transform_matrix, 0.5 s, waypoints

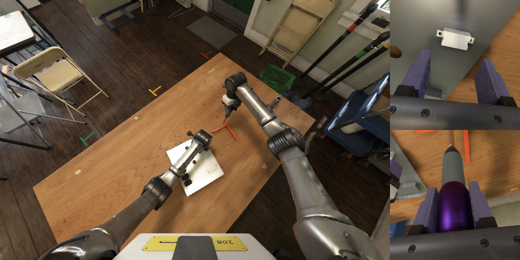R 587 -200 250, -22 -11 -97, 48 -88 -1, 36. L 416 -46 63, -2 -2 -100, 68 -73 0, 60. Base. Head 0 69. Camera 216 0 883, 36 0 -93, 0 -100 0
right matrix: 0.849 0.481 -0.219 0.587 0.469 -0.877 -0.107 -0.200 -0.244 -0.012 -0.970 0.250; gripper: 0.036
left matrix: 0.734 0.679 -0.021 0.416 0.679 -0.734 -0.022 -0.046 -0.030 0.002 -1.000 0.063; gripper: 0.060
base: 0.000 0.000 0.000
head: 0.002 1.200

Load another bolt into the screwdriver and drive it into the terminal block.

right matrix: 0.851 0.478 -0.220 0.588 0.465 -0.879 -0.109 -0.200 -0.245 -0.010 -0.970 0.251; gripper: 0.000
left matrix: 0.756 0.648 -0.096 0.429 0.641 -0.762 -0.089 -0.033 -0.131 0.006 -0.991 0.029; gripper: 0.052
